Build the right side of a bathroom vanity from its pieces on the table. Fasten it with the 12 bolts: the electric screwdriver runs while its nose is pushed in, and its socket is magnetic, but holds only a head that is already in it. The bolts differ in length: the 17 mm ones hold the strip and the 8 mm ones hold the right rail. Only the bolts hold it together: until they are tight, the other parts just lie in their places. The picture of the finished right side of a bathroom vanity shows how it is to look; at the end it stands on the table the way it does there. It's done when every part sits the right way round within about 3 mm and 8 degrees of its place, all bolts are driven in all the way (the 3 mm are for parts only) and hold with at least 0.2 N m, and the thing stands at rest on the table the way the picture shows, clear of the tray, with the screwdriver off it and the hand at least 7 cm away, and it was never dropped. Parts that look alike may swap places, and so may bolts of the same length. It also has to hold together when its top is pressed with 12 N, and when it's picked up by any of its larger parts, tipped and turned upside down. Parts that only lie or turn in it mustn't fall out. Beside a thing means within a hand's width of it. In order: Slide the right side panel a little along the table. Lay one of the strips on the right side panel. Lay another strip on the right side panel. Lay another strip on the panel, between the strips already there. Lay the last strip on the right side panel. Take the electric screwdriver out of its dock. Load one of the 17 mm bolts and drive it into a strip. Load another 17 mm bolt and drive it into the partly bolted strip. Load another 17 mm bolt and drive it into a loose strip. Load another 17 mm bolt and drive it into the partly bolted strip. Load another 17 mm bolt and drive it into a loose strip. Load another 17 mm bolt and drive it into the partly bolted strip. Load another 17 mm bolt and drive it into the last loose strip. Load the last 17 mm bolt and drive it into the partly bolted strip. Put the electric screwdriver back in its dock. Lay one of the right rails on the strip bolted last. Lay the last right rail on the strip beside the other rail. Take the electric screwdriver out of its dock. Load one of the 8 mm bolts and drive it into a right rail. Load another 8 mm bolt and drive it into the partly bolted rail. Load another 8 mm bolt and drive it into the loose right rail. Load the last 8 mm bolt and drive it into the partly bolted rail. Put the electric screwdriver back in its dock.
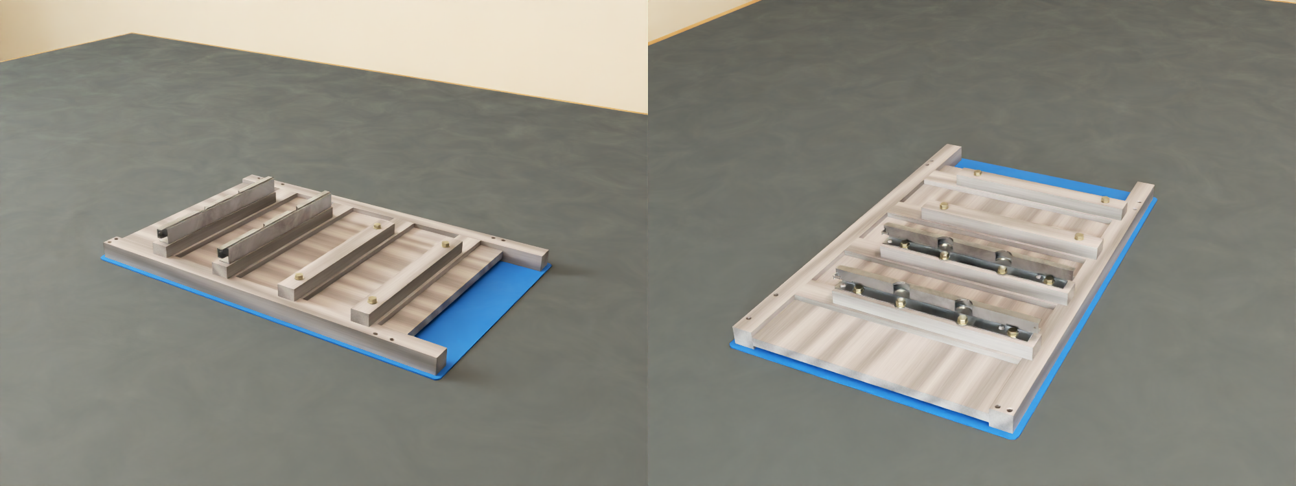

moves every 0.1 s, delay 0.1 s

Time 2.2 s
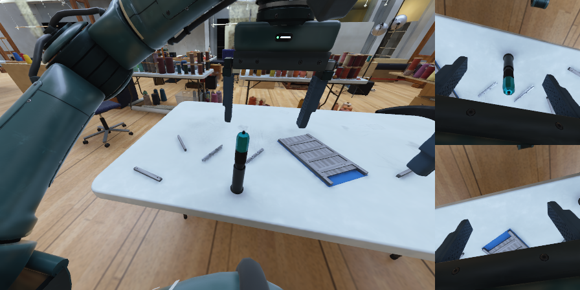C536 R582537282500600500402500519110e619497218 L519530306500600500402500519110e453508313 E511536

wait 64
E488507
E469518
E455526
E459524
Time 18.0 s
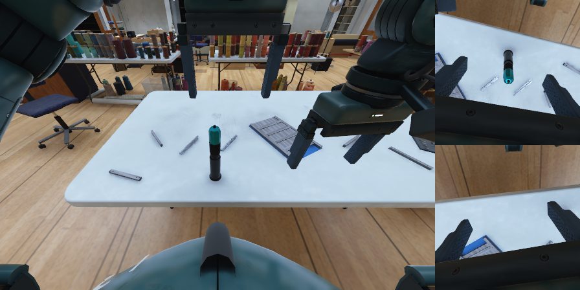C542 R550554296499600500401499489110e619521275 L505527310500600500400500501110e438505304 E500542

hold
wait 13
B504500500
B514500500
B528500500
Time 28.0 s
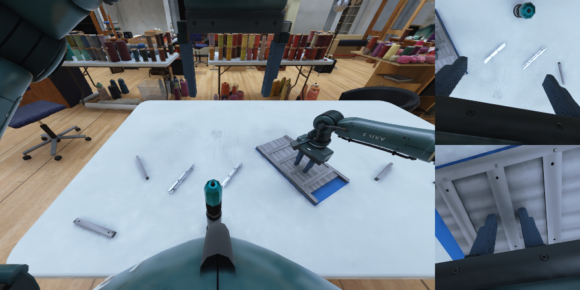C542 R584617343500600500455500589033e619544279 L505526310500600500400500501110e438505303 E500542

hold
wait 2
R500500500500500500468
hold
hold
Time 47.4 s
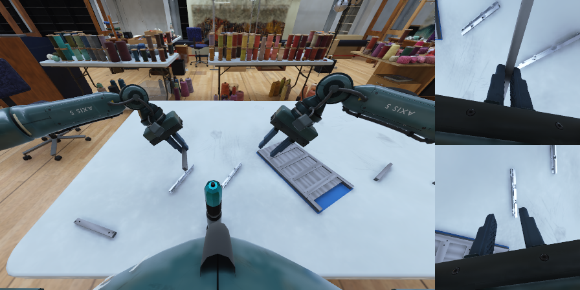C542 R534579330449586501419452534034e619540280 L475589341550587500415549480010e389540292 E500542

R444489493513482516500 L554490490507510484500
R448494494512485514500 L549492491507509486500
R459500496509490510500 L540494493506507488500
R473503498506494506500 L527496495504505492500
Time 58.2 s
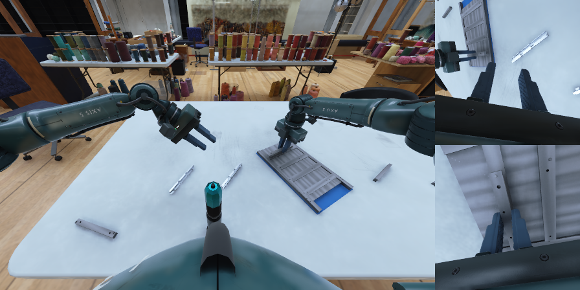C542 R572615367500600500545501411014e598537299 L494578336571571500429571500034e393544295 E500542

hold
hold
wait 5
R499500501
R499501501
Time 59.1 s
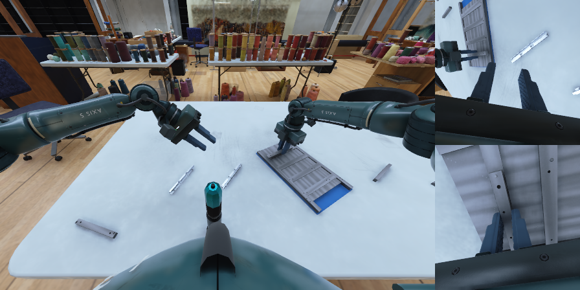C542 R572616366500600500545501411014e598538299 L494578336571571500429571500034e393545295 E500542

hold
R500501500
R500502500
R500503500
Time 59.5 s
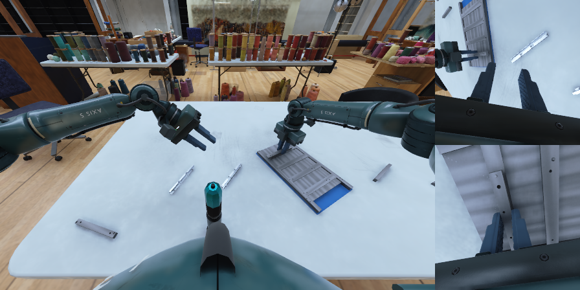C542 R572616366500600500545501411014e597538299 L494578336571571500429571500034e393545295 E500542

R500503500
R500504500
hold
hold
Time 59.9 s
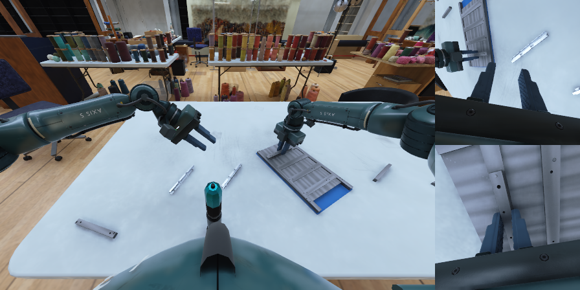C542 R572617367499600500545501411014e597538300 L494578336571571500429571500034e393545295 E500542

hold
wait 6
R499503500500500500514
R499502500500500500513
hold
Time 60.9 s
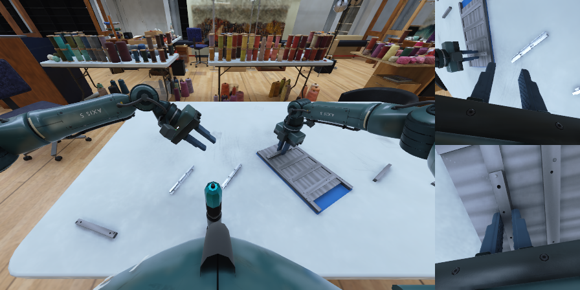C542 R572618367499600500545501411018e597539300 L494578336571571500429571500034e393545295 E500542

R501498500
R501498500
R500498500
R500495500
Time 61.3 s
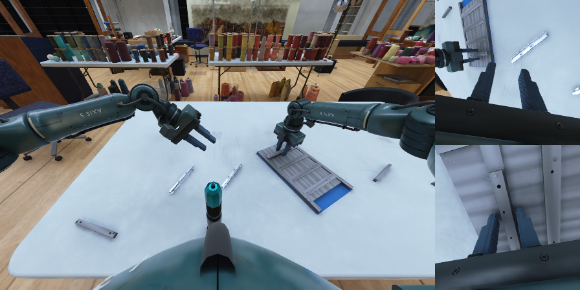C542 R572618367499600500545501411027e597539300 L494578336571571500429571500034e393545295 E500542

R501489501
R504482502
R508475504
R510476505
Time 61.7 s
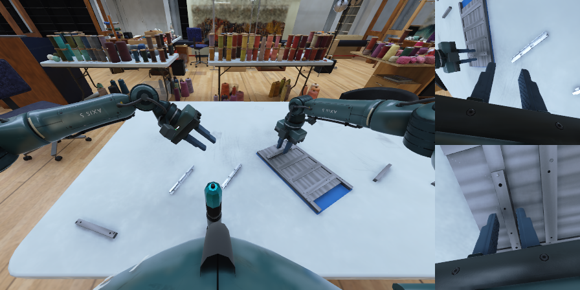C542 R573613367499600501545501411027e598537299 L494578336571571500429571500034e393545295 E500542

R506486503
hold
hold
hold
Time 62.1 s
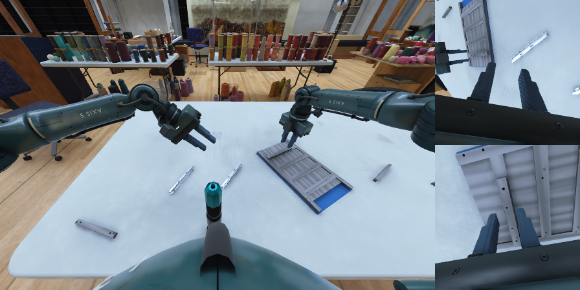C542 R575607368499600501545501411027e599534299 L494578336571571500429571500034e393545295 E500542

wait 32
B500497500
B499493500
B498489500
B498485500
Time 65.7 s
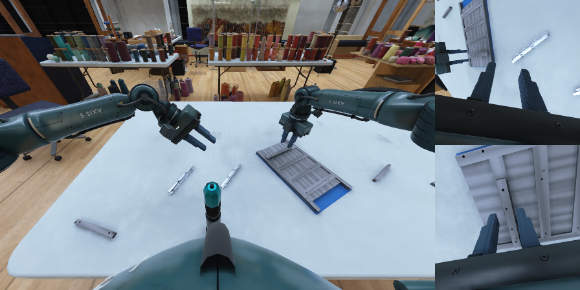C542 R576607368500600500545501411027e599534298 L494578336571571500429571500034e393545295 E500542

B498481500
B497477500
B496473500
B496470500
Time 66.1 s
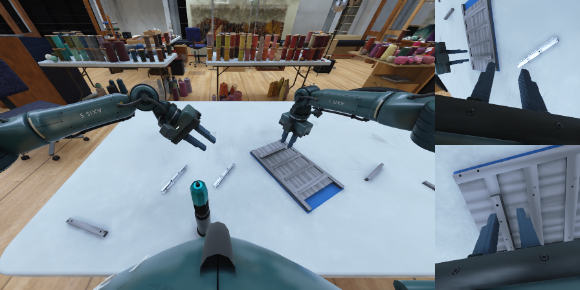C542 R575607368500600500545501411027e599534298 L494578336571571500429571500034e393545295 E500542

B496468500
B496466500
B496464500
B495462500
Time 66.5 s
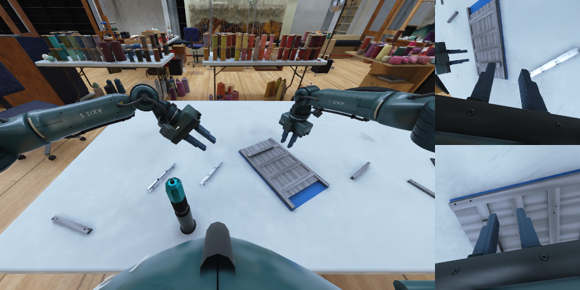C542 R575607368499600500545501411027e599534299 L494578336571571500429571500034e393545295 E500542

B495461500
B495461500
B495461500
B495461500
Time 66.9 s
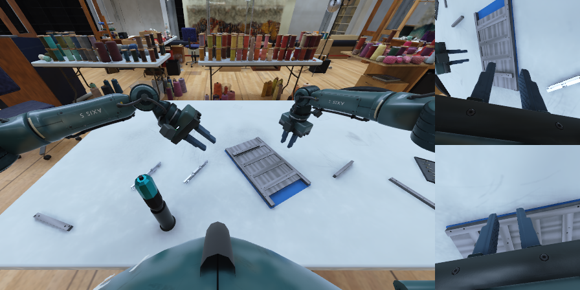C542 R575607368499600500545501411027e601534298 L494578336571571500429571500034e395545294 E500542

B495462500
B496464500
B496466501
B496468501
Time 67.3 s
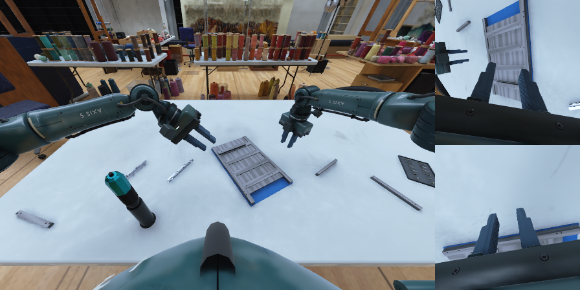C542 R575607368499600501545501411027e598534299 L494578336571571500429571500034e393545295 E500542

R500500500 B496470500
B496474500
B497477500
B498481500
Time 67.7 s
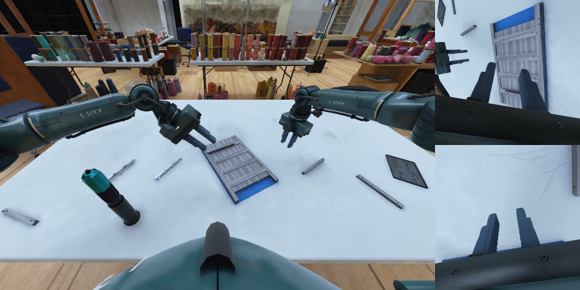C542 R575607368499600501545501411027e598534299 L494578336571571500429571500034e393545295 E500542

B498484500
B498488500
B499493500
hold
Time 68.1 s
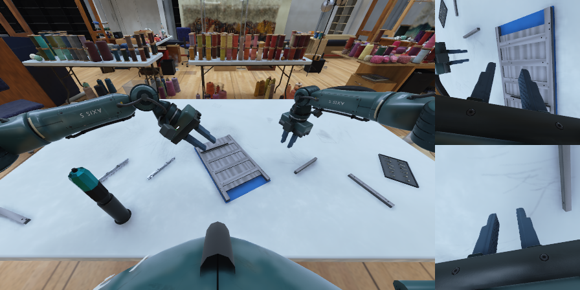C542 R575607368499600500545501411027e598534299 L494578336571571500429571500034e393545295 E500542

hold
hold
hold
hold
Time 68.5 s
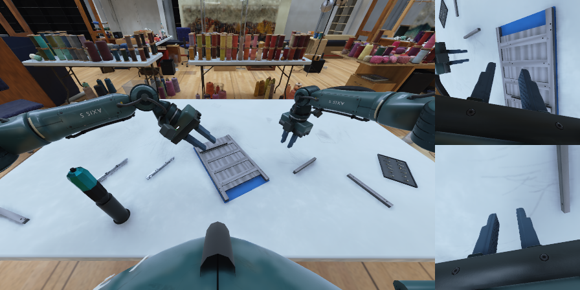C542 R575607368499600501545501411027e599534299 L494578336571571500429571500034e393545295 E500542

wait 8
R501498499500500500540
R503488496500500500540
R508479492500499500540
R520478482500498500540
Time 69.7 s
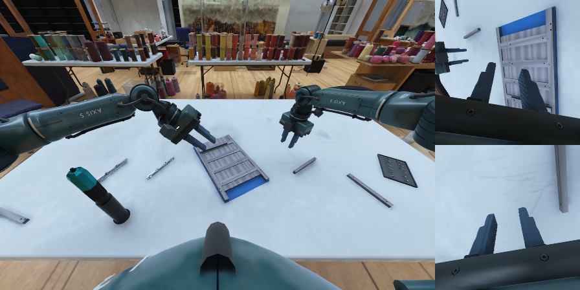C542 R576604367499600500545501411042e601532297 L494578336571571500429571500034e393545295 E500542

R530486471500496500538
R537496465500496500500
R537504465500496500500
R537511465499496500500
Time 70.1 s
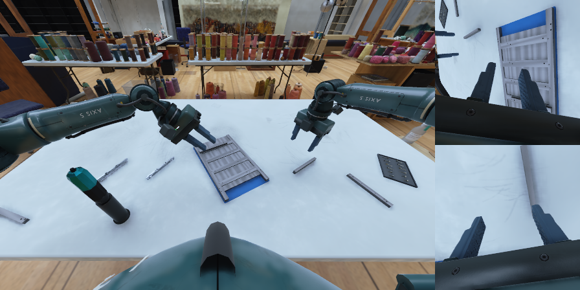C542 R587599357500600501549501413074e612529287 L494578336571571500429571500034e393545295 E500542

R535516467499496500500
R526518475499497500500
R517517483500498500500
R508510492
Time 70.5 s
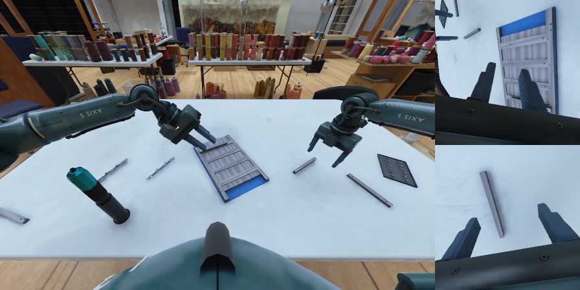C542 R601605344499600501554501416085e622533274 L494578336571571500429571500034e393545295 E500542

hold
R500500500
hold
hold
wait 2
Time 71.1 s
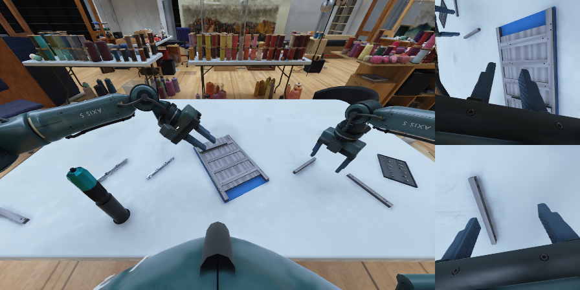C542 R603607341499600501555501416085e624534271 L494578336571571500429571500034e393545295 E500542

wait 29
R500500500500500500460
R498502505500500500460
R495504512500501500464
R493509518
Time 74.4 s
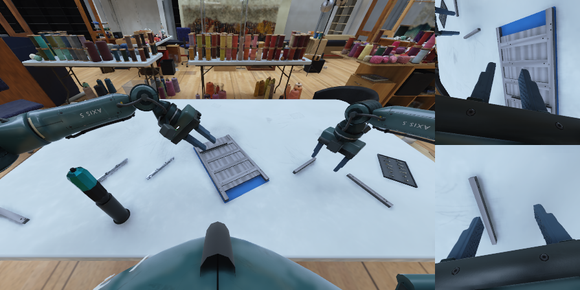C542 R603607342499600501555501416069e624534272 L494578336571571500429571500034e393545295 E500542

R493515521500502500500
R493521520
R494524517500501500500e485507520
R497522511500501500500
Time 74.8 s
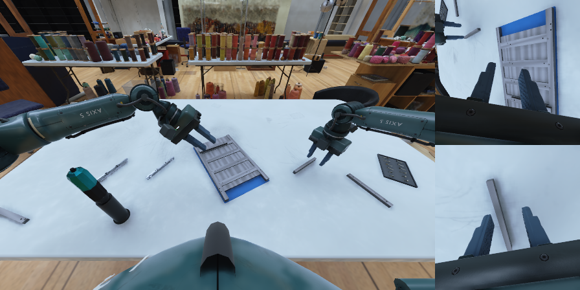C542 R600613350499600500553501415042e618536280 L494578336571571500429571500034e393545295 E500542

R499518505
R500512501
R499506501
hold
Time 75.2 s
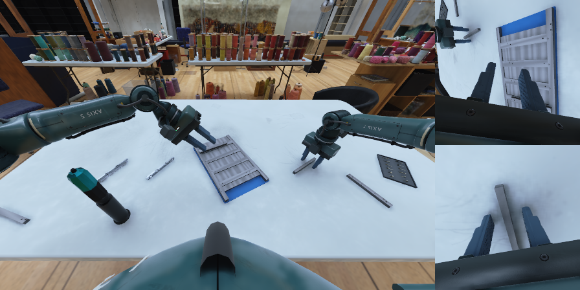C542 R599622353499600500552501415042e615539285 L494579336571571500429571500034e393545295 E500542

R500500500
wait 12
R501500500
R501500500500500500460
R501500500500500500460
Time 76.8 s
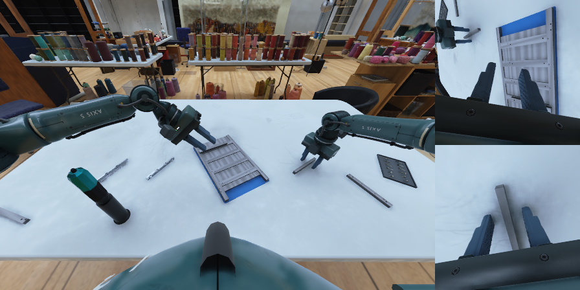C542 R599622353499600500552501415042e615539285 L494579336571571500429571500034e393545295 E500542

R501500500500500500460
R500500500500500500467
hold
hold
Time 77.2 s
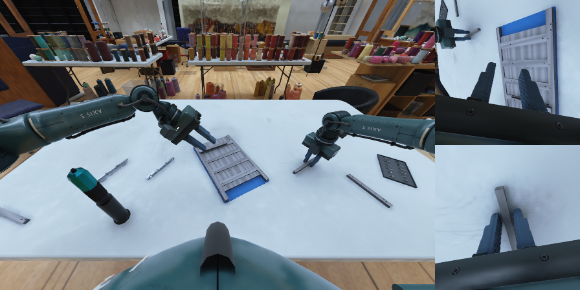C542 R599622353499600500552501415015e615539285 L494579336571571500429571500034e393545295 E500542

R500500500
hold
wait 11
R498491499500499501500
R494479498500498502500
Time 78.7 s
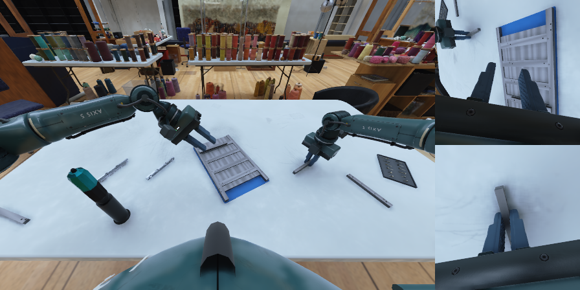C542 R599622353499600500552501415010e615539285 L494579336571571500429571500034e393545295 E500542

R484468497500496504500
R472464496500492506500
R462463494501489508500
R458467493501488509500
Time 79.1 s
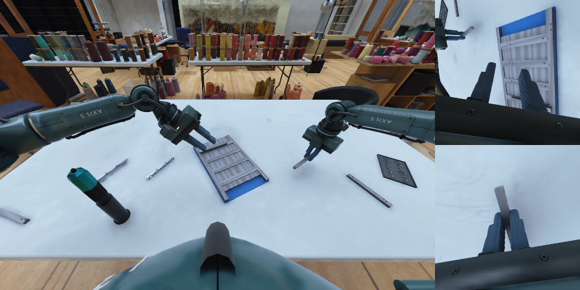C542 R593610352494600501557504418010e617535282 L494579336571571500429571500034e393545295 E500542

R455471492501487510500
R452473492501486511500e497492501
R450475492502486512500
R450477492503486512500
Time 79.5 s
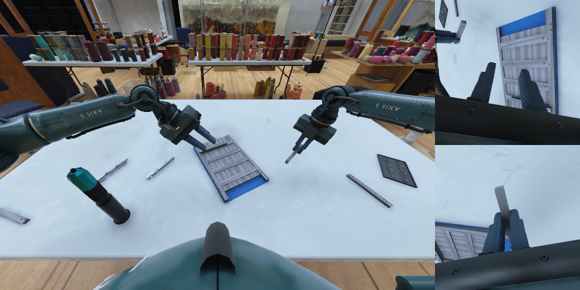C542 R574597349480598500571515431010e617531282 L494578336571571500429571500034e393545295 E500542

R449478491504486512500
R449480491505486512500
R448481491506486512500
R448481491506486512500e492497509
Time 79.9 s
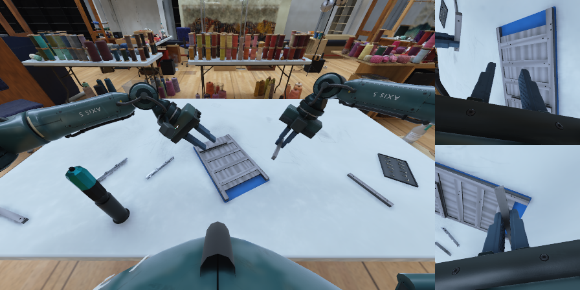C542 R552587345464593500579531447010e615529284 L494577336571571500429571500034e393544295 E500542

R448481491506487512500
R449482491507487512500
R449484491508487512500 L495493498
R449484491509487512500 L489482495
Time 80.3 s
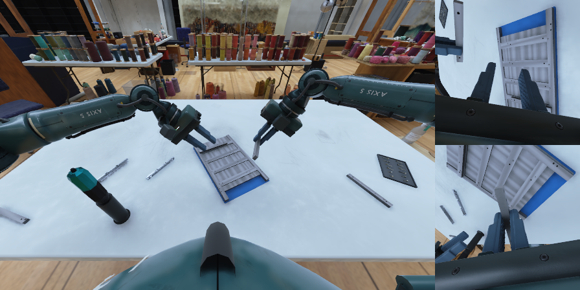C542 R528579341447585500581551470010e610530289 L494578336571571500429571500034e392544294 E500542

R448484491509488512500 L488469488
R448484491509488512500 L492462481
R456487492508490511500 L501469480
R467491494507493509500 L510483483500501500500
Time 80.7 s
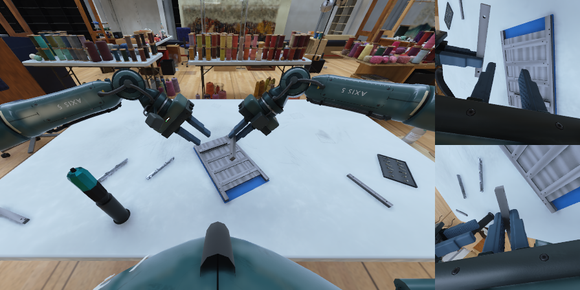C542 R509573338435576500575565489010e605532294 L490567331571571500429571500034e389540291 E500542

R481495497504496505500 L511495490
Re497497502
hold
hold
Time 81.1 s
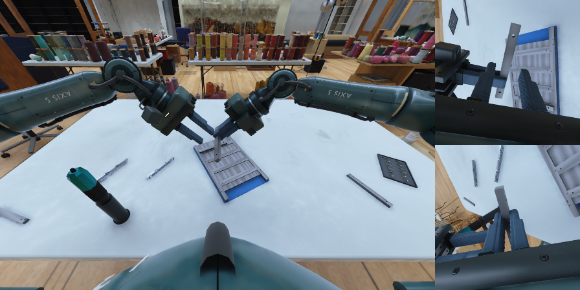C542 R499571336429570500570571499010e601533296 L493563327571571500429571501034e389538292 E500542

hold
hold
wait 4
L500500500500500500493
L504503500
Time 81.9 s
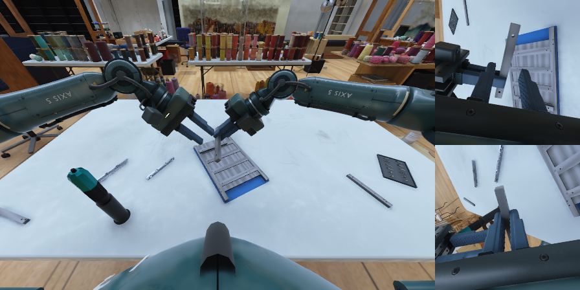C542 R499571336429570500570571499010e602533296 L493563327571571500429571501034e389538292 E500542

L508507501
L512511501499500501500
L514514501
L513513500
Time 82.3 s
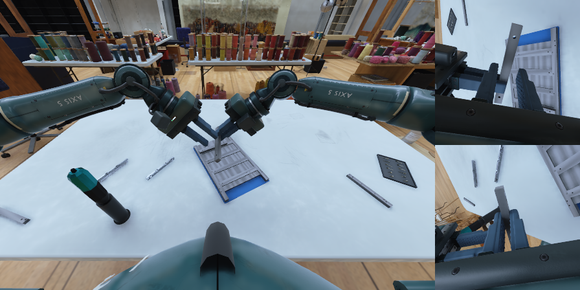C542 R499571336429570500570571499010e602533296 L497566327570571499429570500027e391539294 E500542

L510510500
L506505500
hold
hold
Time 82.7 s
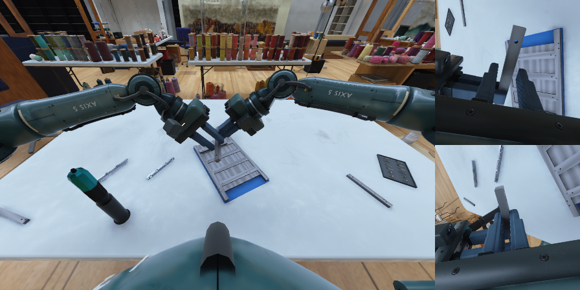C542 R499571336429570500570571499010e602533296 L501570327570571499429570500027e394541296 E500542

L500500500
hold
L500500500500500500473
hold
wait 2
